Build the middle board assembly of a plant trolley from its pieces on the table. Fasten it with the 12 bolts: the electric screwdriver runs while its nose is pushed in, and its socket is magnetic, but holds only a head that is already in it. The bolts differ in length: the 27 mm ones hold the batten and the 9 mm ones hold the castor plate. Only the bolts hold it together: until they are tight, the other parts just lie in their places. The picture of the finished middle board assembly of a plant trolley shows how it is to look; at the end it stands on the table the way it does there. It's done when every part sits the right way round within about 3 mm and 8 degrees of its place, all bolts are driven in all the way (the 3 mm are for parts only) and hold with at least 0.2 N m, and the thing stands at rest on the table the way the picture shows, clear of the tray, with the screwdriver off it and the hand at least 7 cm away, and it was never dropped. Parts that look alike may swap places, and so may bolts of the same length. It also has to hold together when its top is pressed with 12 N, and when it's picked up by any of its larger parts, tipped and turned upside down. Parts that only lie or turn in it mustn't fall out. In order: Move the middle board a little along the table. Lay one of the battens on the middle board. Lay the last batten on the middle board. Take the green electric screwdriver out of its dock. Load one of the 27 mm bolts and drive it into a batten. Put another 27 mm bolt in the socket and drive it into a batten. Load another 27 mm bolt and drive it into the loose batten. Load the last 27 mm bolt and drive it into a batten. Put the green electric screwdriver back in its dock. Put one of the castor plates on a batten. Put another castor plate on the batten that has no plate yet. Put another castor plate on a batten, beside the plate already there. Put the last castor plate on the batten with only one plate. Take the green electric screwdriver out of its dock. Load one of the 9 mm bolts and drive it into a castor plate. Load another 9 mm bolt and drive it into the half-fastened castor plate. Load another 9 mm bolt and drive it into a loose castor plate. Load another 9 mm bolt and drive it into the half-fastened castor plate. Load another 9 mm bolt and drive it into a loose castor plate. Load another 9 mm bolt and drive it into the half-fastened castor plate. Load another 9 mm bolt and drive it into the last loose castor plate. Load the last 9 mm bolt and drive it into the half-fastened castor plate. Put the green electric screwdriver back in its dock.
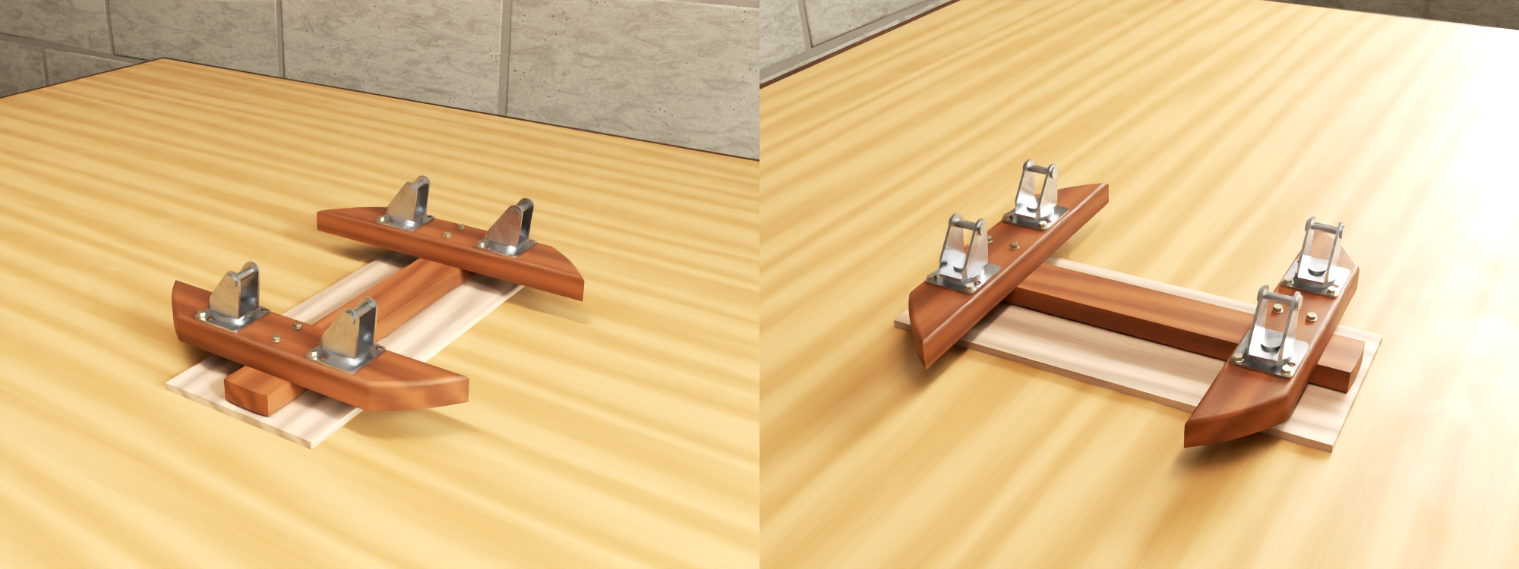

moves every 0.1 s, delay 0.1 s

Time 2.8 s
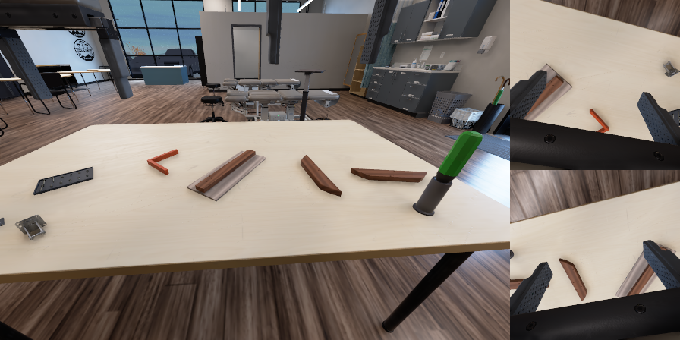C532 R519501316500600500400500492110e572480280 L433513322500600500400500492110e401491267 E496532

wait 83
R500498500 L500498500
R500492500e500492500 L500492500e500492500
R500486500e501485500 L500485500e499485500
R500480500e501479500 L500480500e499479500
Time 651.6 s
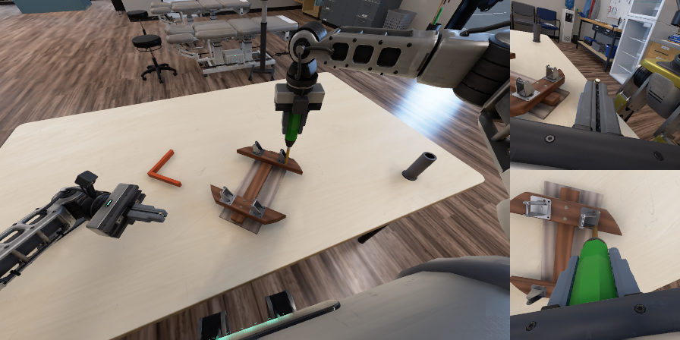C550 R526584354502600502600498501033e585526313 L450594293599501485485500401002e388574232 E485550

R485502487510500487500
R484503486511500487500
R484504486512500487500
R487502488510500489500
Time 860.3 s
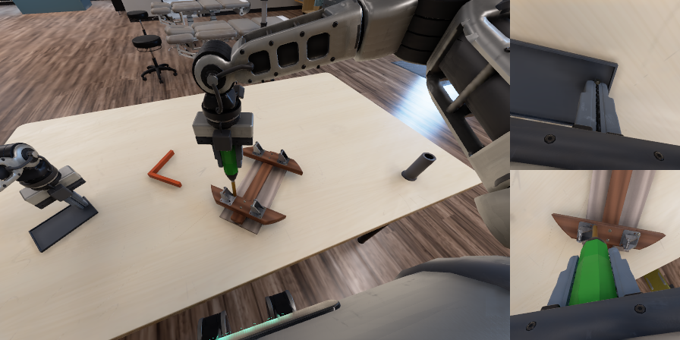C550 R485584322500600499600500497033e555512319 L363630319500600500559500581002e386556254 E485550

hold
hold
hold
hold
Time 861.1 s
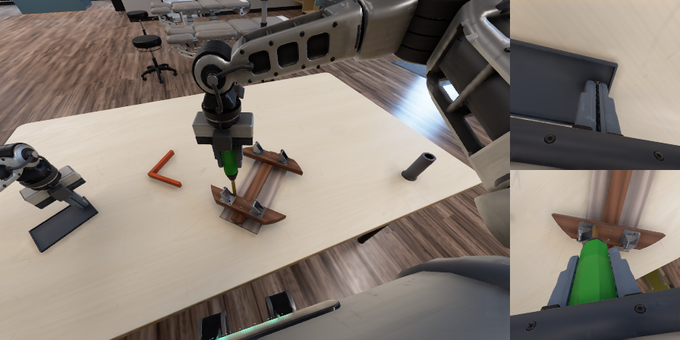C550 R485584322500600500600500497033e555512319 L363630319500600500559500581002e386556254 E485550

hold
hold
hold
hold
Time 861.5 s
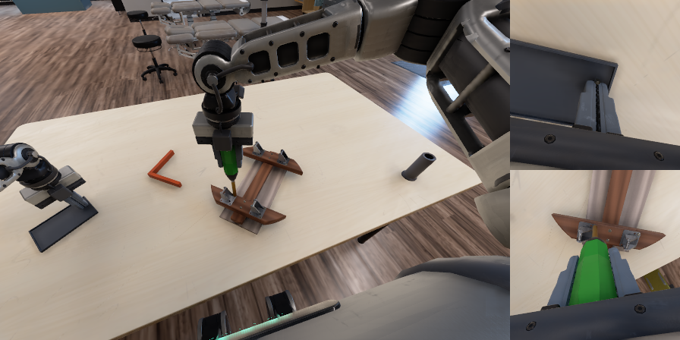C550 R485584322500600500600500497033e555512319 L363630319500600500559500581002e386556254 E485550

hold
hold
hold
hold
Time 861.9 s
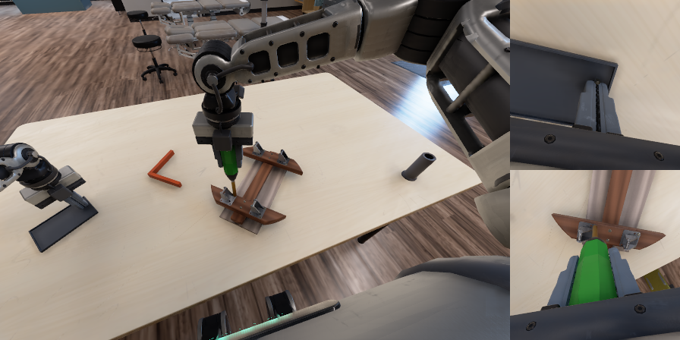C550 R485584322500600500600500497033e555512319 L363630319500600500559500581002e386556254 E485550

hold
L500501500
R500502500 L500497500
R500505500 L500491500
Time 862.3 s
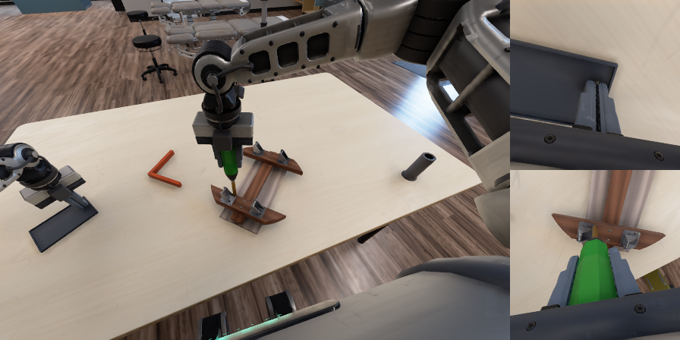C550 R485584322500600499600500497033e555512319 L363630319500600500559500581002e386556253 E485550

R500506500 L500482500
R500507500 L502476500500501499500
R500506500 L507473500502504498500
L515474499505508496500
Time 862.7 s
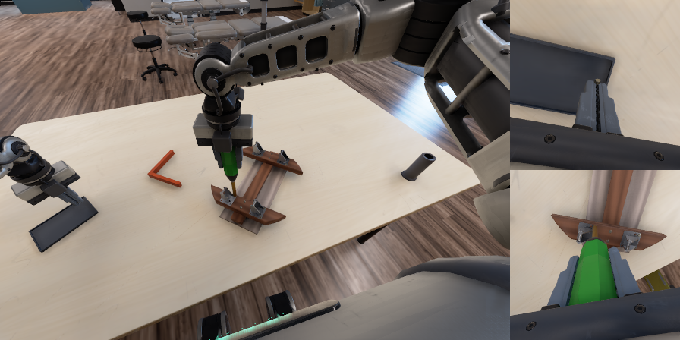C550 R485585322500600499600500497033e555513319 L363623319500600501560499580002e384554252 E485550

L526479498508513492500
L535485497510517489500
R500505500 L542490496513521488500
L547493495516523487500
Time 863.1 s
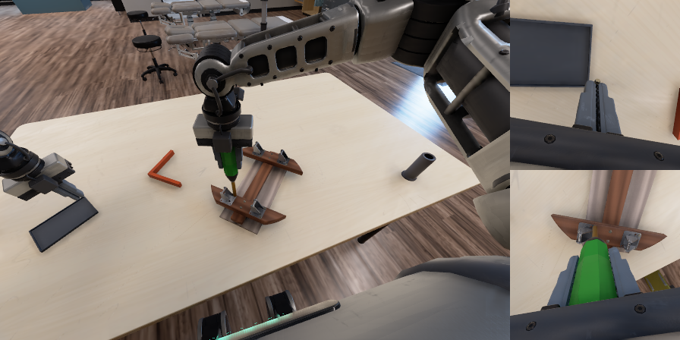C550 R485585322500600499600500497033e555513319 L374614319511599511572485567002e379551242 E485550

L548493495518523487500
R501505499 L547492495520523488500
L546491494521522490500
L546491493523521491500
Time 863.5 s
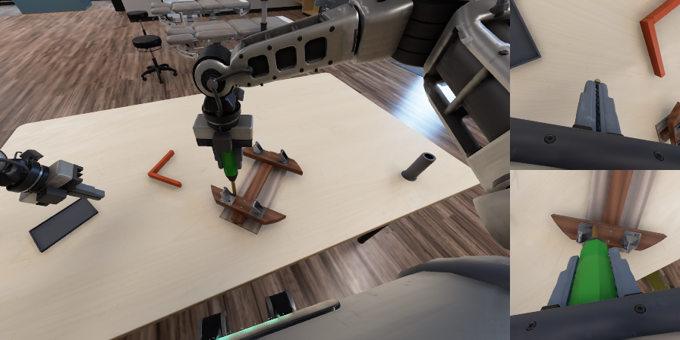C550 R485585322500600500600500497033e555513319 L394610316534590528585458532002e376552230 E485550

R500505500 L545491492524520491500
L543491491525519492500
L541491490526518494500
L540490488527516495500
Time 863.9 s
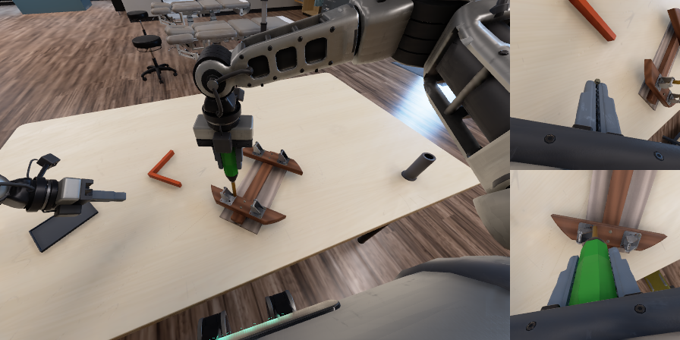C550 R485585322500600500600500497033e555513319 L416606312557569545581444483002e375553217 E485550

R501505500 L538490487528515495500
L536490486529513495500
L535490485530512496500
L533490484531510497500
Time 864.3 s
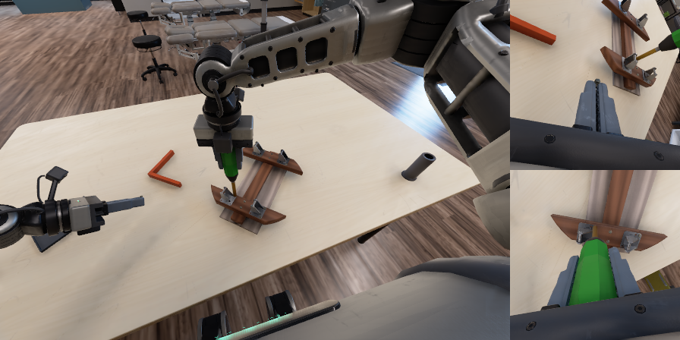C550 R485585322500600499600500497033e555513319 L430602307570547554571452449002e376555210 E485550

R500505500 L531490482531508498500
L527491481531506498500
L522491482528505498500e524531476
L517492484523503499500
